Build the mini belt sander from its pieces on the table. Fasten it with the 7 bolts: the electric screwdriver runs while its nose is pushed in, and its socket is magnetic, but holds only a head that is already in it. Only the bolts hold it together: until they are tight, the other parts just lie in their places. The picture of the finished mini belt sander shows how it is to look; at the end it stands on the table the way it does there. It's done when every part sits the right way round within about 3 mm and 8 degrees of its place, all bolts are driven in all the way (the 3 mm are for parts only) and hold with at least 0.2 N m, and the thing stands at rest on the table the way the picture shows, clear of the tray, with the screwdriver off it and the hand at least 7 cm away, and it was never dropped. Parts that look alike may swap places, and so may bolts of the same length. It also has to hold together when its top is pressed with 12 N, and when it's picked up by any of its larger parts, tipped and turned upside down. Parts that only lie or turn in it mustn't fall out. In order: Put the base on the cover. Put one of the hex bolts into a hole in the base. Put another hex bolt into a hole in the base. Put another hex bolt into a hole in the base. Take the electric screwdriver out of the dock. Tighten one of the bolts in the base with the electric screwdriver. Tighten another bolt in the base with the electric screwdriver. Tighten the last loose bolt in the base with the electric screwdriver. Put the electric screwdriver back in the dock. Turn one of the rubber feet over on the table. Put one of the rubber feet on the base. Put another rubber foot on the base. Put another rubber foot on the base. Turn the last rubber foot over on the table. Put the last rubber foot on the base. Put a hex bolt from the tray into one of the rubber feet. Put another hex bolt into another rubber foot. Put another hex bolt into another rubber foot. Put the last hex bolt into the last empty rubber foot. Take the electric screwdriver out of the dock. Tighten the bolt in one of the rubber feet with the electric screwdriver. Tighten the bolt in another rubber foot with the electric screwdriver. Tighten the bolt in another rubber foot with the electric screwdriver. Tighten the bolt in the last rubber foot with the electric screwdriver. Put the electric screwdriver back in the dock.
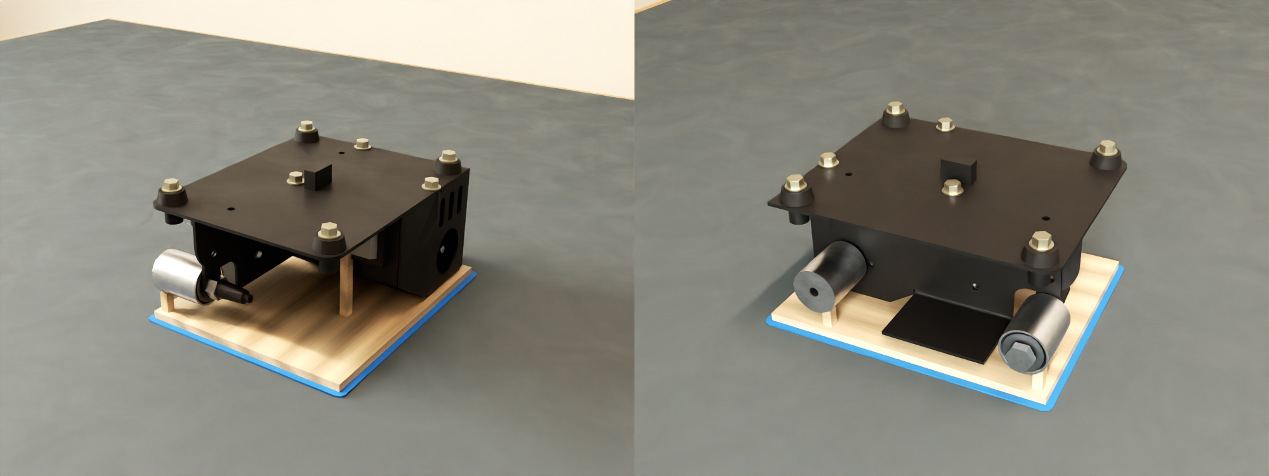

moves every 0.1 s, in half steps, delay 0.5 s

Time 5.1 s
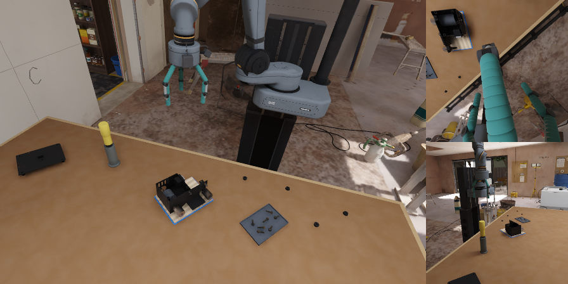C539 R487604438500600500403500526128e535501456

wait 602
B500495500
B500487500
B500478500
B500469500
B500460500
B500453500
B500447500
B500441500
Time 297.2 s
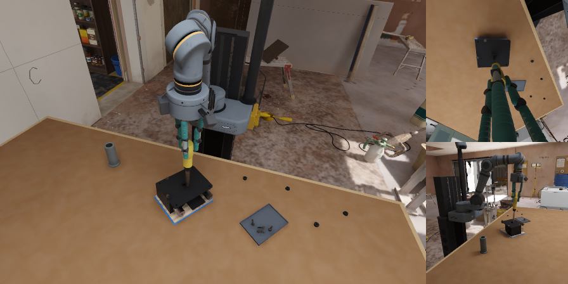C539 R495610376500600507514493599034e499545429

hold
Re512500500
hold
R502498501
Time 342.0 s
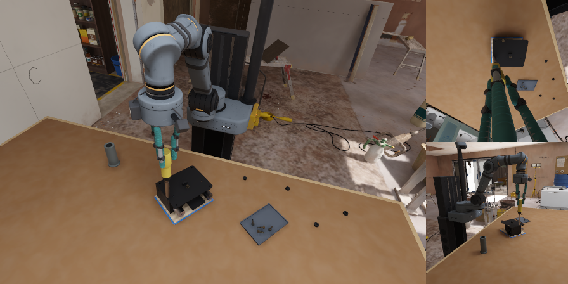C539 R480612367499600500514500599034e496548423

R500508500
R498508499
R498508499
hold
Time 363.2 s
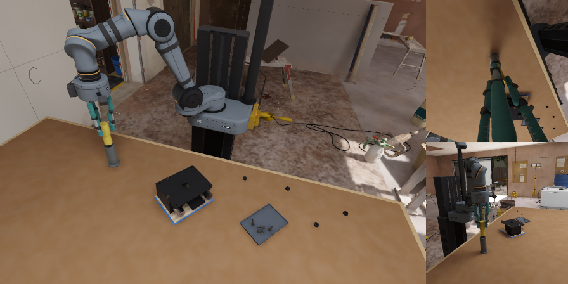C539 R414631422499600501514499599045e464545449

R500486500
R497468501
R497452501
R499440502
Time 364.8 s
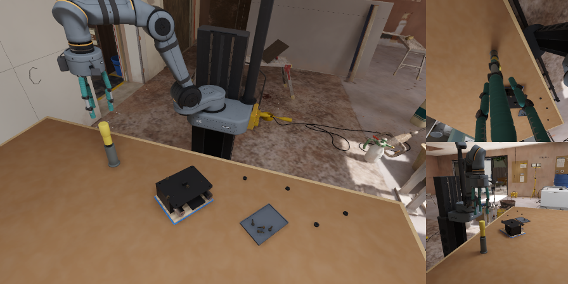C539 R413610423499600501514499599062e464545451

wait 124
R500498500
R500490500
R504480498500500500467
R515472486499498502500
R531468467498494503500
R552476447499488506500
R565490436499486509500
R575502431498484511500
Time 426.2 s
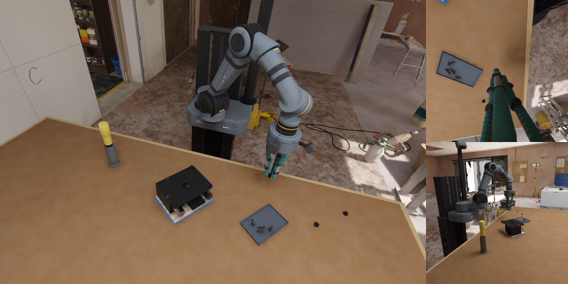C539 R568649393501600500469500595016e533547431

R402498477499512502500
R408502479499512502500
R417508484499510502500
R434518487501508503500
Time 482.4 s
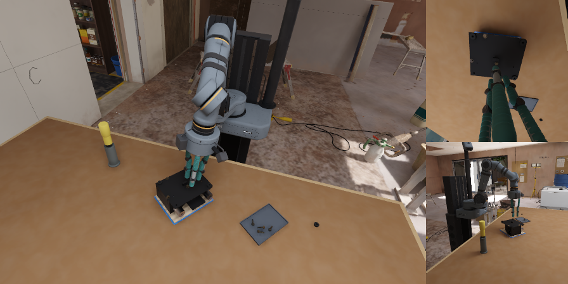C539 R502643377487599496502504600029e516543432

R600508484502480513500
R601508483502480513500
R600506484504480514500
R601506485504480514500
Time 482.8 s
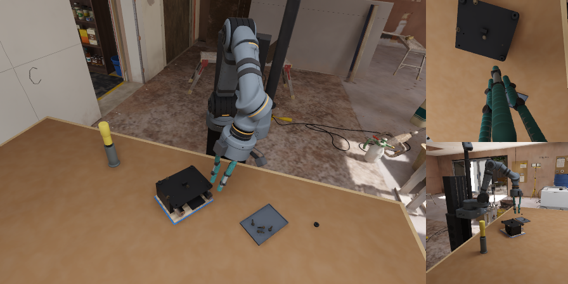C539 R524643373478597494486503599029e529544428

R601508485504480514500
R599512486504480514500
R598514488504480514500
R595516488504480514500
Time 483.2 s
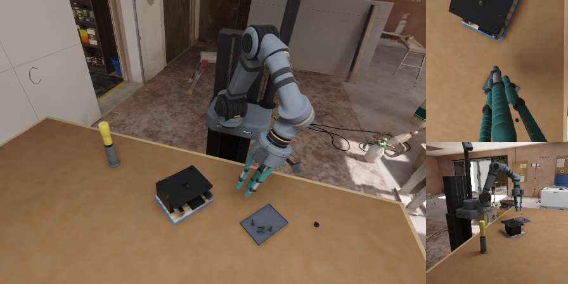C539 R548645369469595492470498595029e550547420

R595518488505480515500
R597522485505480515500
R598526483505480515500
R595532484506482513500
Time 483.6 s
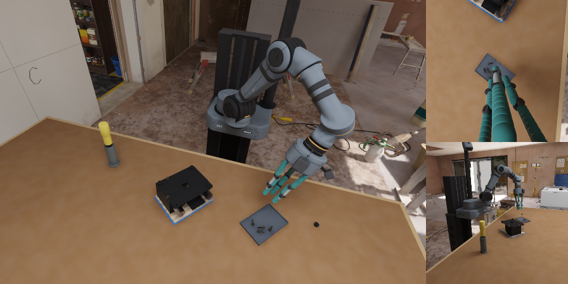C539 R567646366461591490458492590029e564552415

R589540487506484513500
R573552490503486511500
R554558490502488508500
R530554492
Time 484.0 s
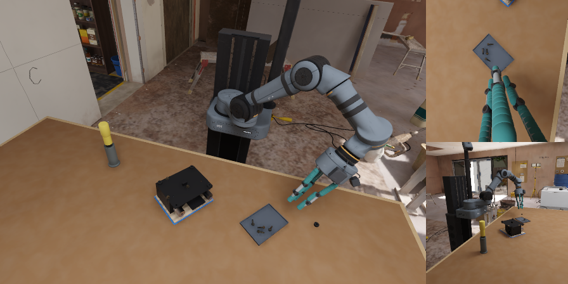C539 R588650363452587488447483583029e585563411

R511546493
R501532494
R501520498
R503510499
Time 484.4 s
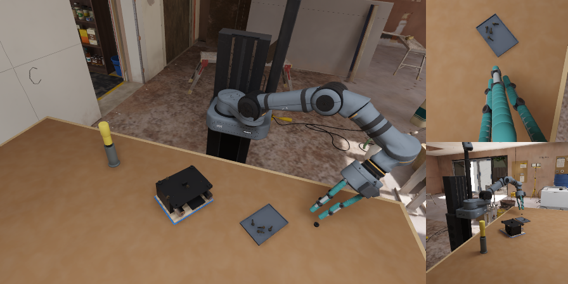C539 R607659361445583487440473575029e605581408

hold
hold
hold
hold
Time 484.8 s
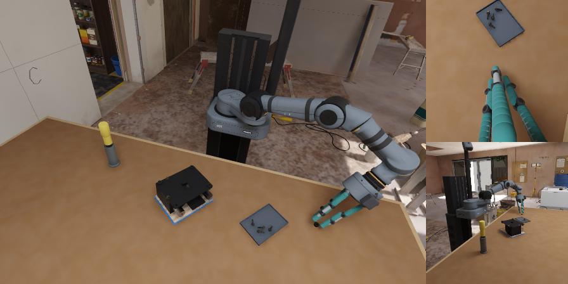C539 R610669359444582486439471573029e610591407

hold
hold
hold
hold
hold
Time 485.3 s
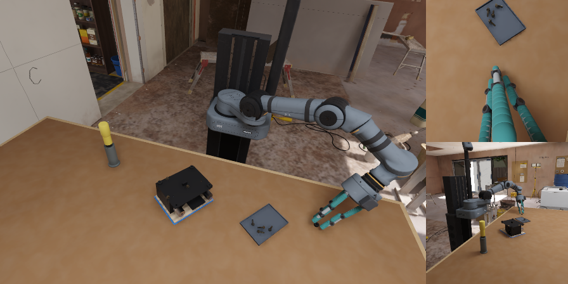C539 R611670359445582485438472573029e610591407

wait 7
R500504500
R500508500
R500510500
R502508501
R502506501
hold
hold
R501500498500500500491
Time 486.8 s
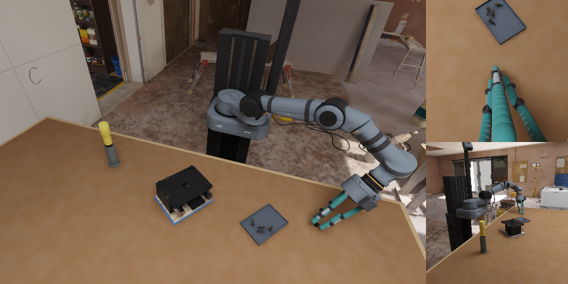C539 R611671359445582485438472573029e610591407

hold
hold
hold
R497500501501500498500
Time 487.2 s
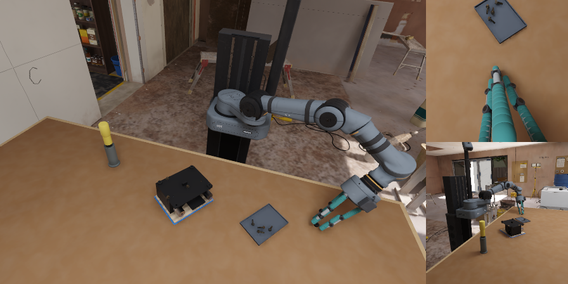C539 R611672359445582485438471573029e610592407

R496500500504500489500
R495498497507500476500
R492498498509500468500
R493498500510500464500
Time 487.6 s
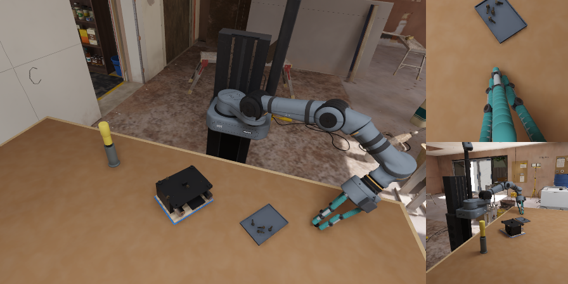C539 R611672359445582485438471573022e610592406

R495498501510500464500
R494498499511500462500
R495500497511500462500
R494500499512500463500
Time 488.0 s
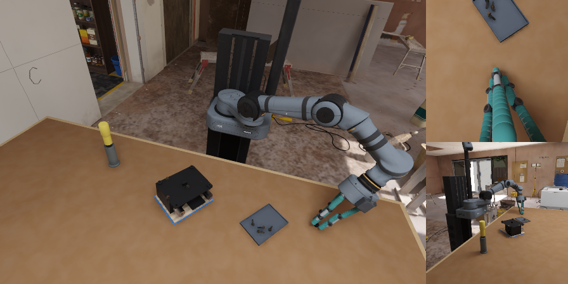C539 R610672359457590489434478572022e602584404

R494502499512500463500
R494504499510500467500
R495506497508500475500
R495506497505500484500
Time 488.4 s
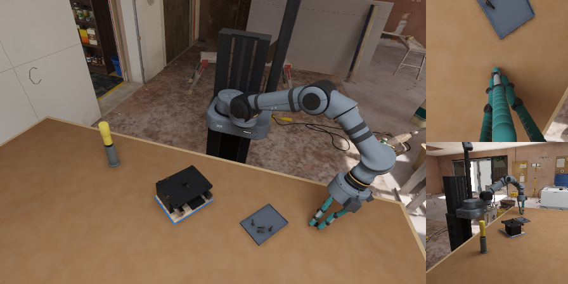C539 R609672359482598495430491571021e586574402

R492506498
R492506498501500498500
R492506498
R492502498501500503500
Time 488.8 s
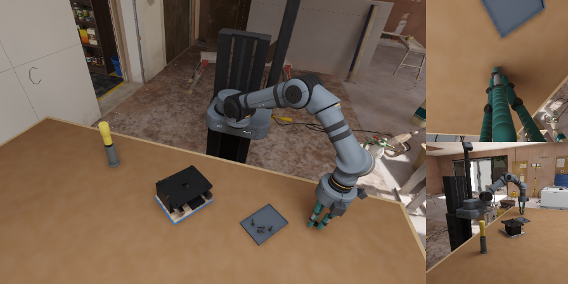C539 R608672359503600501429502571021e576570400

R502500501500500500500
hold
hold
hold
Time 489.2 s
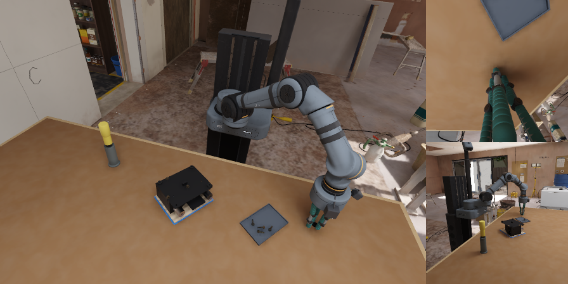C539 R606673358509600502429505571020e571570398

hold
R499500497
hold
R500500500500500500510
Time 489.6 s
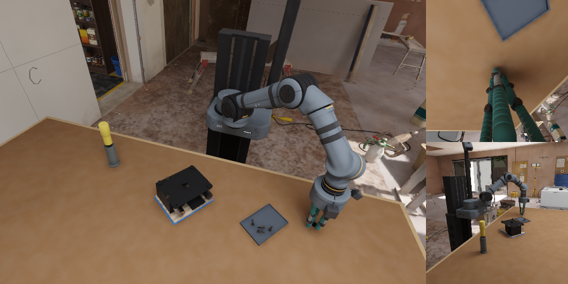C539 R606673358509600502429505571020e571570398

hold
hold
hold
hold
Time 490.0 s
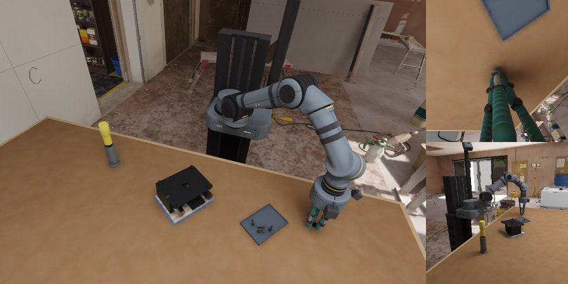C539 R606673358509600502429505571020e571570398

hold
hold
hold
hold
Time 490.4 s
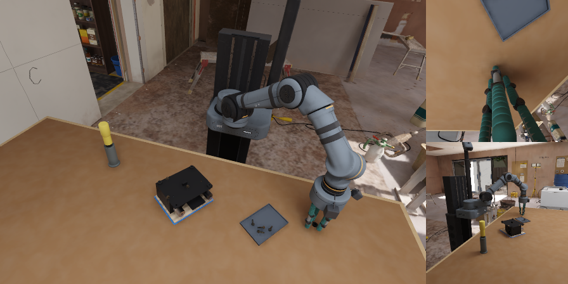C539 R606673358509600502429505571030e571570398

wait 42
R500490500
R500480500499500502500
R503474499497500510500
R504478500495500520500
R506484501493500531500
R504490500490500536500
R506494501489500538500
R505498503489500538500
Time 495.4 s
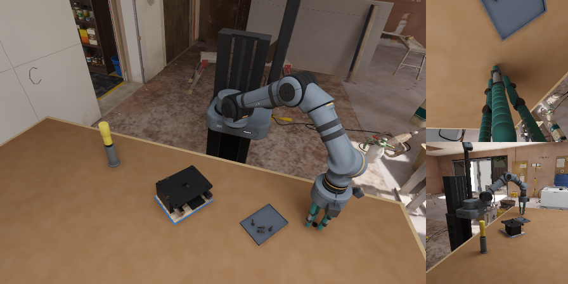C539 R606670358508600502429504571030e571569399

R505500503489500538500
R506500501488500537500
R506500501489500535500
R506502501491500532500
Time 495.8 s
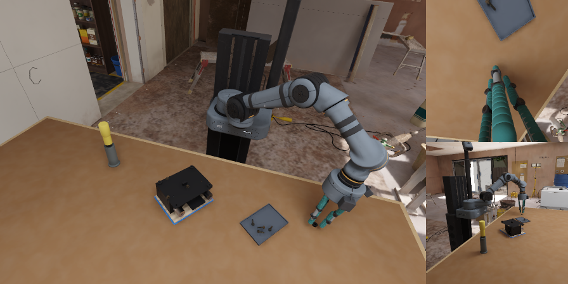C539 R608667358483598496430491571030e584571402

R503506502491500527500
R502510501494500522500
R502514501497500512500
R500516500
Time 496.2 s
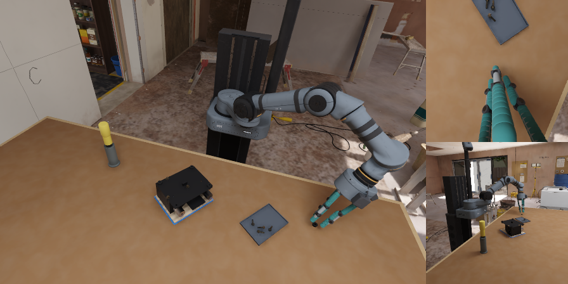C539 R609666359461592490433480572030e596578404

R498510499
hold
hold
hold
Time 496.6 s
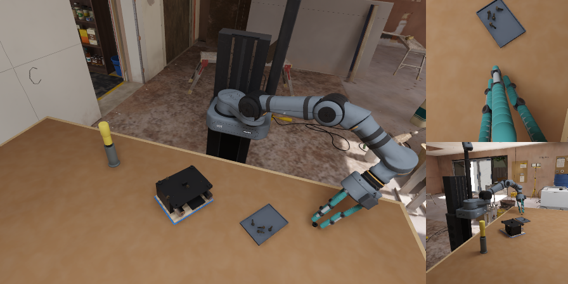C539 R610668359445582486438471573030e608589406

hold
hold
hold
hold
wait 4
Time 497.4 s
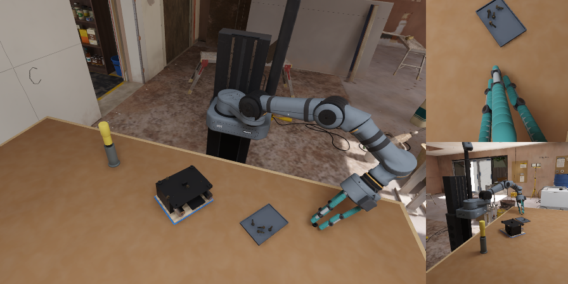C539 R609669359445582486438471573030e608590406

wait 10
R500504500499500502500
R499508502
R499510502
R497510501
R500510500
hold
R501504498
R500502500500500500490
hold
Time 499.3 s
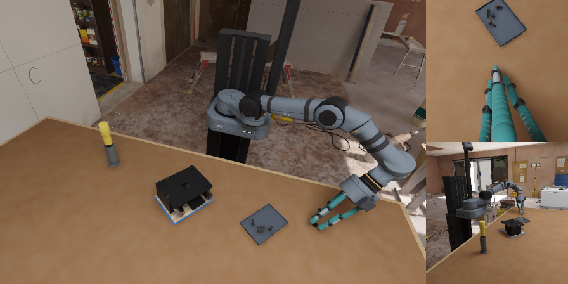C539 R609671359444582485438471573030e609591406

hold
hold
R500500500501500498500
R498500499504500489500
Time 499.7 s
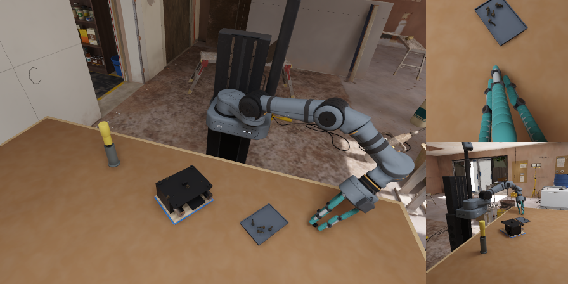C539 R609672359444582485438471573030e609591406

R497498498507500476500
R492498498509500468500
R492498498510500464500
R492498498511500462500
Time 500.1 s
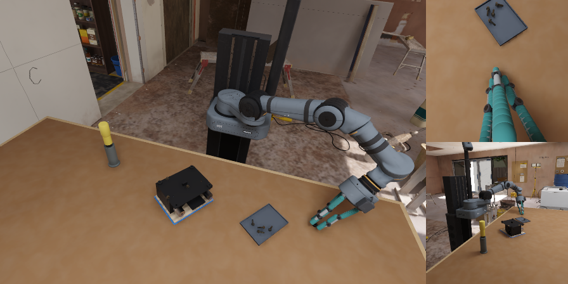C539 R609672359444582485438471573022e609591406

R492498498511500462500
R494500499511502462500
R494500499511502462500
R494502499511500465500
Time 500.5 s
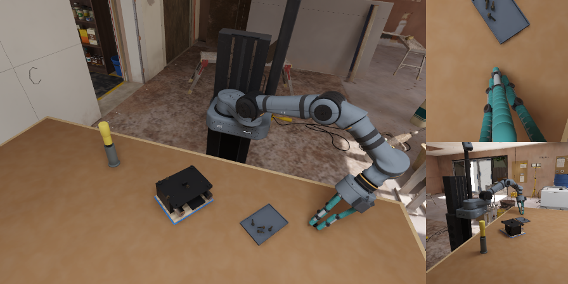C539 R608672359457589489434477572022e601584404

R494504499510500467500
R494504499508500475500
R492504498505500484500
R495506497
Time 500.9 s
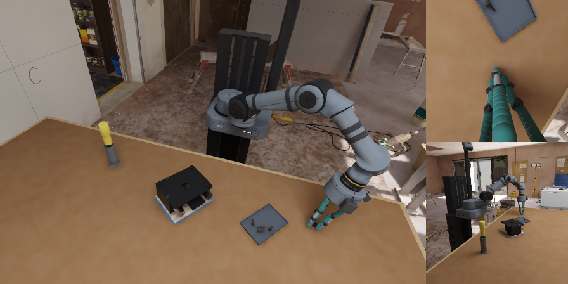C539 R607672359482598495430491571022e585573402

R494508499501500498500
R492508498501500503500
R489508496500500504500
R489510496499500506500
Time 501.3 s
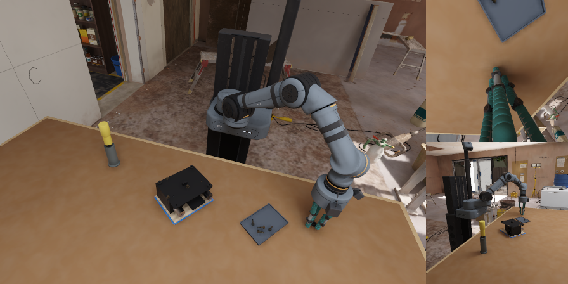C539 R606672358505600501430503571022e572570399

R489510496499500506500
R492508498499500506500
R492506498499500506500
R490508497500500507500
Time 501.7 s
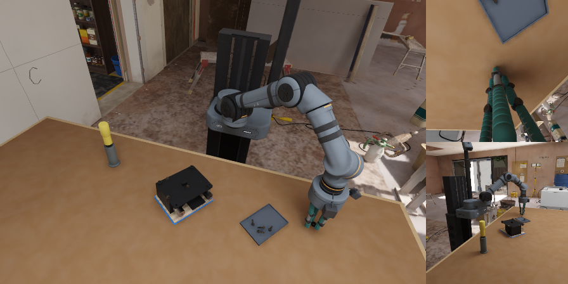C539 R605672358509600502430505571022e570569398

R489508496500500507500
R489508496498500508500
R490508497498500508500
R494506499499500506500
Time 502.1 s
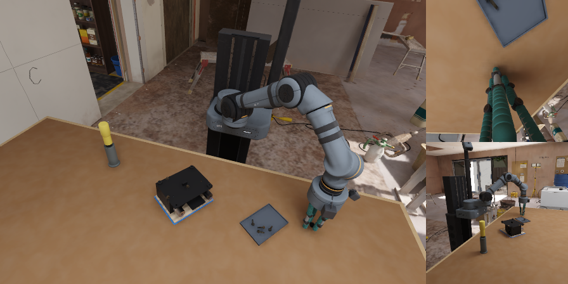C539 R603673358506600501430504571022e570569398

R494506499499500506500
hold
R496502500499500502508
hold
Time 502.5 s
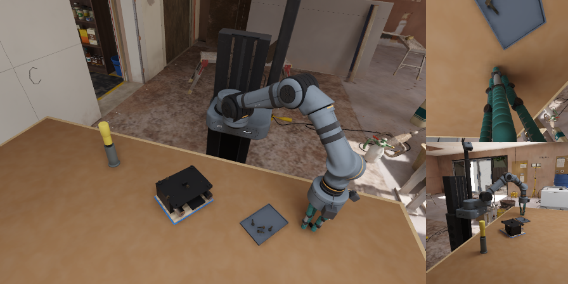C539 R602673357502600500430501571022e571570398

hold
hold
hold
R502500501
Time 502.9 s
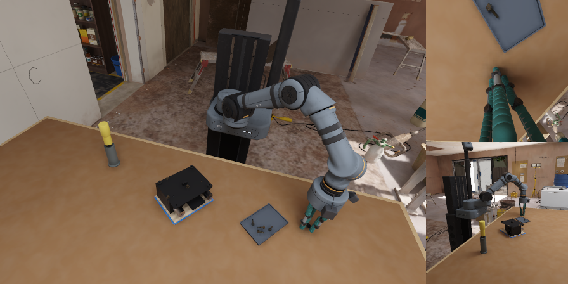C539 R601674357499600499430499571021e572570398

R504496500501500498500
R504496500502500497500
hold
hold
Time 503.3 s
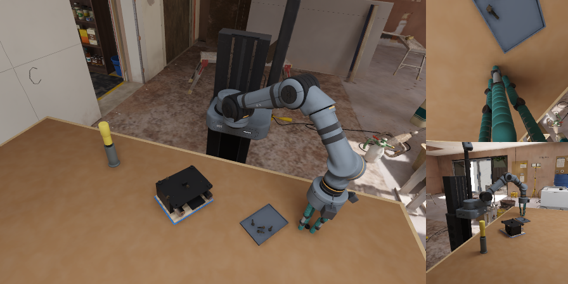C539 R600674357499600499430500571029e572570399

hold
hold
hold
hold
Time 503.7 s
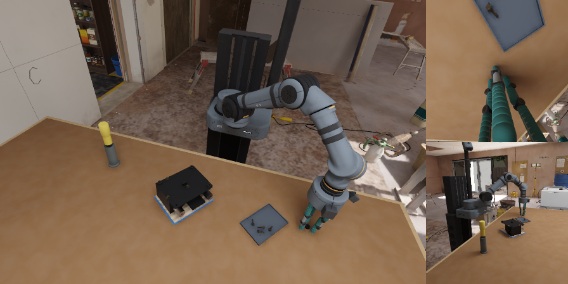C539 R601674357500600500430500571030e572570398

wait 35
R502500501
hold
R504500500
hold
R503500499
R502500501
hold
hold
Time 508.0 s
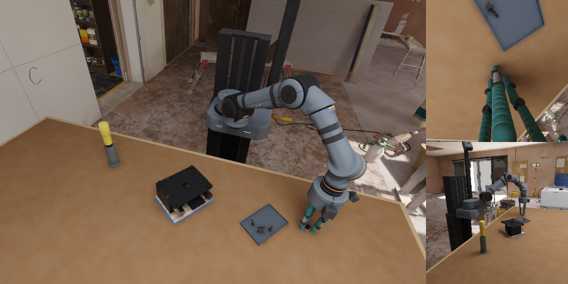C539 R601674357500600500430500571030e572570398

R500500500500500500484
hold
hold
hold
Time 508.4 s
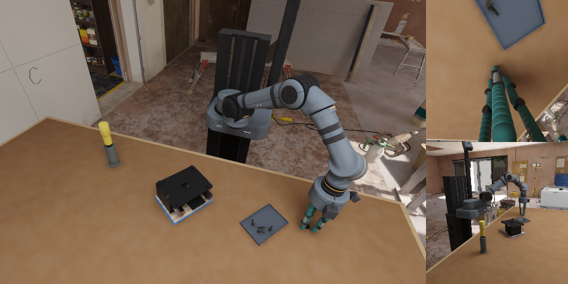C539 R602674357500600500430500571030e572570398

hold
hold
hold
hold
